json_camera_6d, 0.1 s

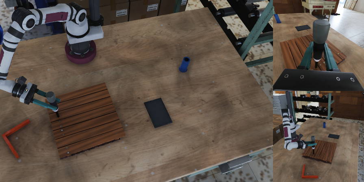R -347 56 1155, 90 39 21, -23 82 -52, 29. Camera 1210, 8 -52 -85
{"arm": {"position": [-0.347, 0.056, 1.155], "rotation": [0.374, -0.420, -0.827, -0.234, 0.820, -0.522], "gripper": 0.029}}

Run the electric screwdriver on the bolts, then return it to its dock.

{"arm": {"position": [-0.347, 0.057, 1.159], "rotation": [0.381, -0.420, -0.824, -0.232, 0.819, -0.525], "gripper": 0.000}}
